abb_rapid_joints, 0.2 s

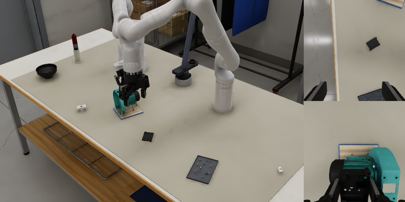R joints 26 34 -24 96 16 54 16, 406 -18 147, 0 0 -100, 95 -30 0, 46. L joints 2 34 -11 64 6 82 79, 599 260 282, 0 0 -100, -100 1 0, 85. Camera 1416 1238 1095, -57 -61 -54, -71 70 -4
T_ROB_R: MoveAbsJ [25.9,33.7,-24.4,95.5,16.2,54.5,16.0], vmax, fine, tool0;
T_ROB_R: g_MoveTo 46.3;
T_ROB_L: MoveAbsJ [1.6,34.2,-10.7,64.4,5.9,82.0,78.9], vmax, fine, tool0;
T_ROB_L: g_MoveTo 85.4;

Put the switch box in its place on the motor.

T_ROB_R: MoveAbsJ [26.0,33.8,-24.4,95.5,16.2,54.4,15.9], vmax, fine, tool0;
T_ROB_R: g_MoveTo 35.2;
